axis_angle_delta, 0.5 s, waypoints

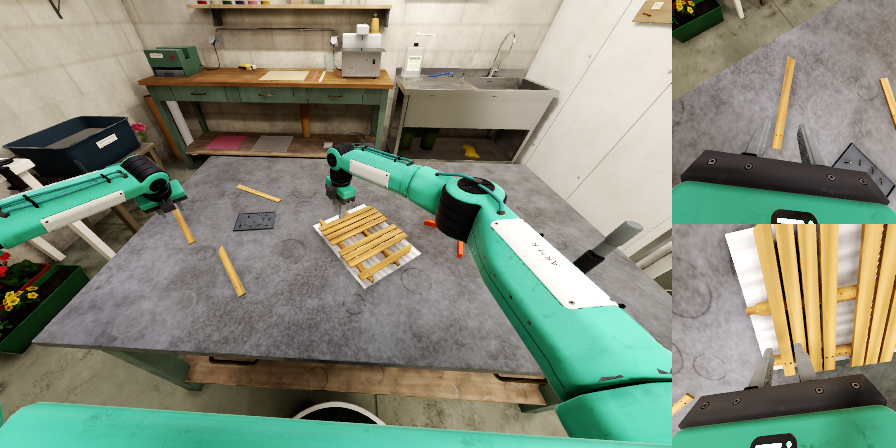R 743 28 76, -3 4 -100, -81 -59 0, 30. L 666 566 124, 36 34 -87, 69 -72 0, 40. Base. Camera 138 7 596, 72 4 -69, 5 -100 0

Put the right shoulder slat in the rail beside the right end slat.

right position: 0.0 0.0 0.0
left position: -0.7 -0.8 -11.1; rotation: -0.69 0.73 -0.02 29.9
base: 0.0 0.0 0.0
